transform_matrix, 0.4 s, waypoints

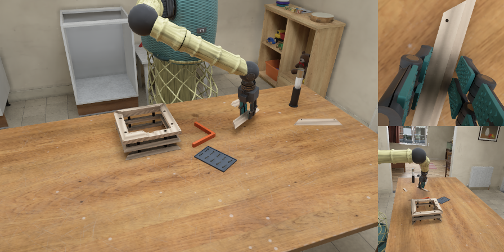R 677 -6 62, -12 20 -97, 91 42 -3, 32. Base. Camera 1705 -862 816, -74 39 -54, 46 89 1
matrix: -0.406 0.906 -0.120 0.677 0.884 0.422 0.198 -0.006 0.230 -0.025 -0.973 0.062; gripper: 0.032
base: 0.000 0.000 0.000

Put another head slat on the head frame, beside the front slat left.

matrix: 0.007 0.999 -0.043 0.662 0.988 0.000 0.154 -0.118 0.154 -0.044 -0.987 0.102; gripper: 0.030
